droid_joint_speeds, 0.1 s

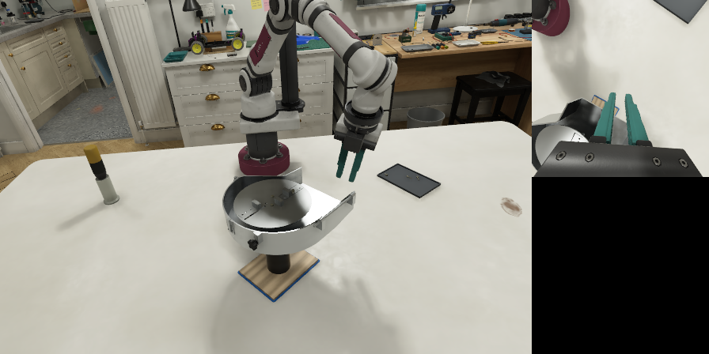R joints -28 38 77 -28 96 25, 365 193 184, -22 -11 -97, 42 89 -20, 17. Camera 993 50 613, -83 -4 -56, 1 100 -9

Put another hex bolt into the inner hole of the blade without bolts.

[-0.27, 0.59, -0.51, 0.07, 0.70, -0.59, 0.79]
